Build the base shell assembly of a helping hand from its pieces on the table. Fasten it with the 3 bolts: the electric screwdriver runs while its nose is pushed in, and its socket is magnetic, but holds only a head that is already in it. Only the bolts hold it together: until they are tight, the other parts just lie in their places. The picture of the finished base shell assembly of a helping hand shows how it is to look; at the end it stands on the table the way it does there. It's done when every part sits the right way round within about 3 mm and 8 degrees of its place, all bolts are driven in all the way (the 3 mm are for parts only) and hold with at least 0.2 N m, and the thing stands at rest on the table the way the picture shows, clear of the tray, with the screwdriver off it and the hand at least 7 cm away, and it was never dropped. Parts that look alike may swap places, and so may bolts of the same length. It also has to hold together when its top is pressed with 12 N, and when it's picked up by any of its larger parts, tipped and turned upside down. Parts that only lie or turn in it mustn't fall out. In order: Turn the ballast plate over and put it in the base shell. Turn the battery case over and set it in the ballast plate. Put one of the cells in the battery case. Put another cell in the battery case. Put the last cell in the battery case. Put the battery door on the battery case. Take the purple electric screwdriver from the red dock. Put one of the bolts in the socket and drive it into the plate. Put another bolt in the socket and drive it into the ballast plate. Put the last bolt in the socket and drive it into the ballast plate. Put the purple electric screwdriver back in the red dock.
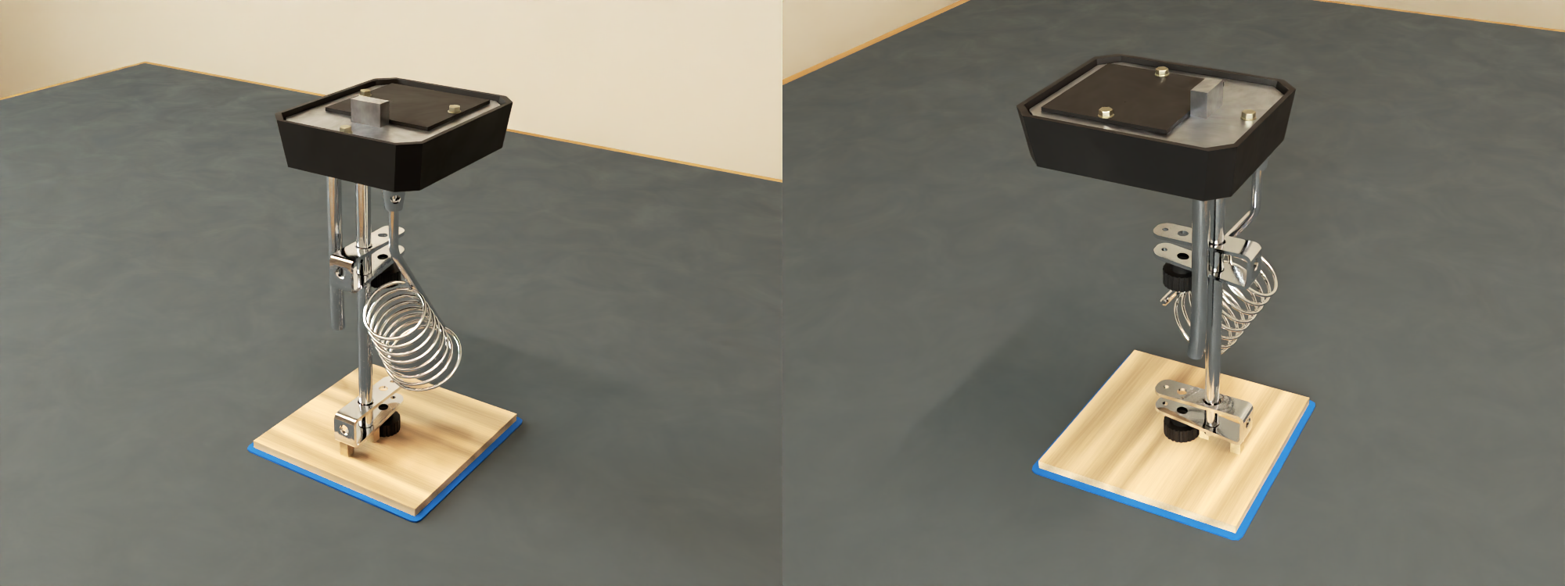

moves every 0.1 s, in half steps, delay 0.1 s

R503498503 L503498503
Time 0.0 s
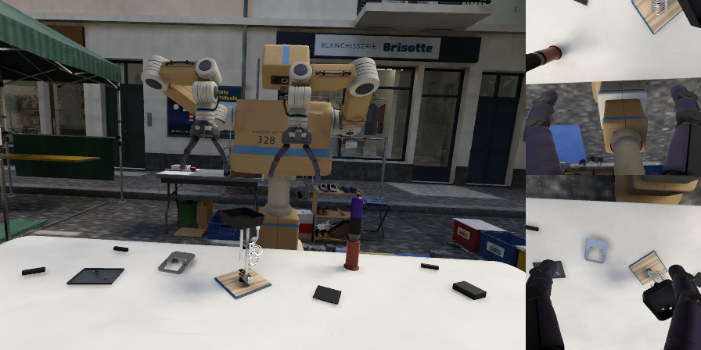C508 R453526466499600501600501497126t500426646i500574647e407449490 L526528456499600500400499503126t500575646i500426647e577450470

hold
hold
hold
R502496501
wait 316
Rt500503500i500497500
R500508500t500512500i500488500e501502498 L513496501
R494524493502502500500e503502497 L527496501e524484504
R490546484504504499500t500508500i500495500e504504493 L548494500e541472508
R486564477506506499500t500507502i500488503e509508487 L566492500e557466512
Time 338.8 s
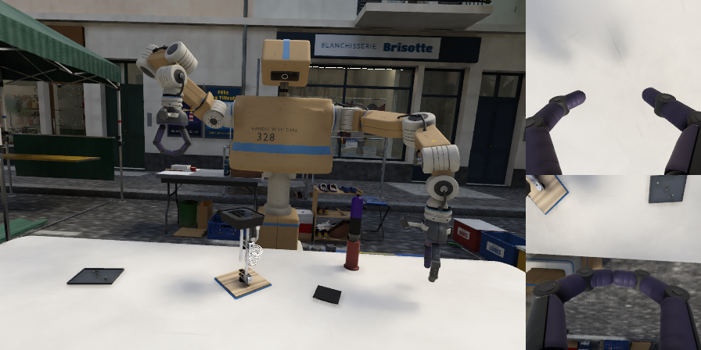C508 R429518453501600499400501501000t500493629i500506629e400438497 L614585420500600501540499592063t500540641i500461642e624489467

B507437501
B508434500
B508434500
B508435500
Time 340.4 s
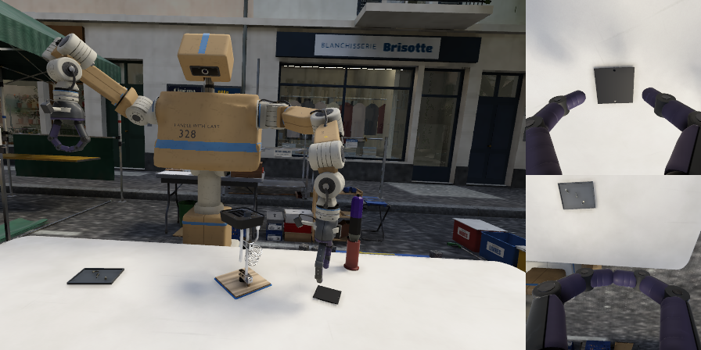C508 R358518446501600499400501501000t500493629i500506629e326438489 L543586414501600501540499592063t500540641i500461642e550489460

hold
hold
hold
hold
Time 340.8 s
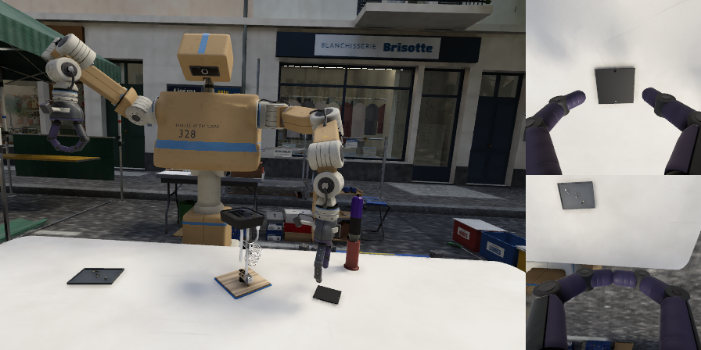C508 R357518446501600499400501501000t500493629i500506629e326438490 L543585414501600501540499592063t500540641i500461642e550489460

hold
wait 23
L499504504
L499514504
L497524505
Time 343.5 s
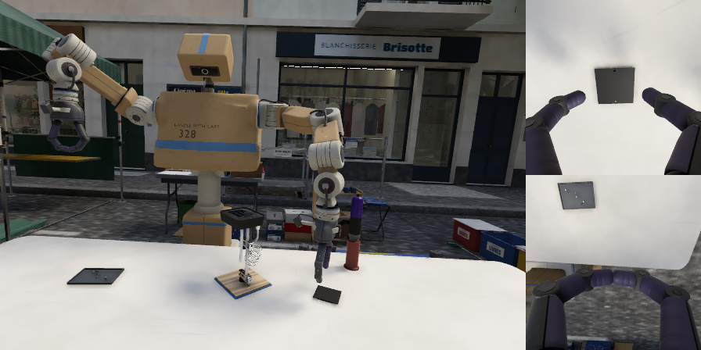C508 R357518446501600499400501501000t500493629i500506629e326438490 L543586414501600501540499592063t500540641i500461642e550489460

L496532507
L496536507498502500500
L497536505
L499526504
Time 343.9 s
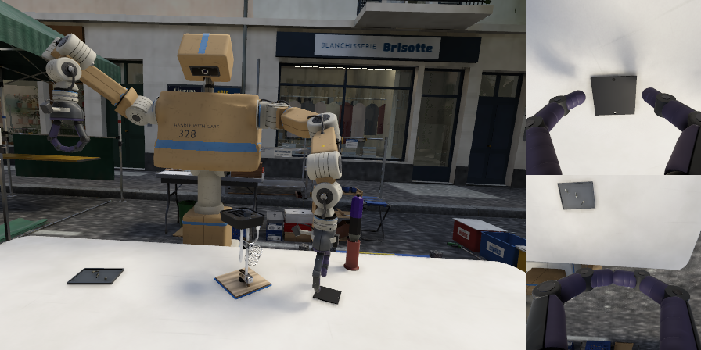C508 R357518446501600499400501501000t500493629i500506629e326438490 L542593415500600501540499592063t500540641i500461642e547494460

L499514502
hold
L499498504
hold
